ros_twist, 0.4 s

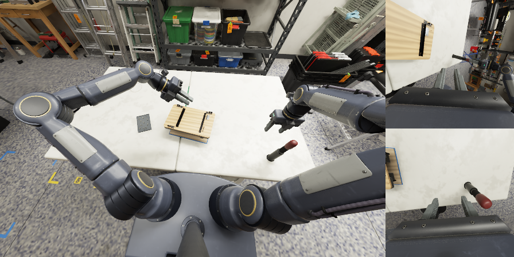R 399 -354 265, 1 1 -100, -5 -100 -1, 57. L 469 67 348, 0 -79 -62, 0 -62 79, 21. Base. Camera 41 6 798, 52 5 -85, 10 -100 0

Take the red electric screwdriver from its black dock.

right_twist: {linear: {x: -0.067, y: -0.190, z: 0.004}, angular: {x: 0.02, y: 0.00, z: 0.08}}
right_gripper: {position: 0.062}
left_twist: {linear: {x: 0.000, y: 0.000, z: 0.000}, angular: {x: 0.00, y: 0.00, z: 0.00}}
left_gripper: {position: 0.021}
cmd_vel: {linear: {x: 0.000, y: 0.000}, angular: {z: 0.000}}
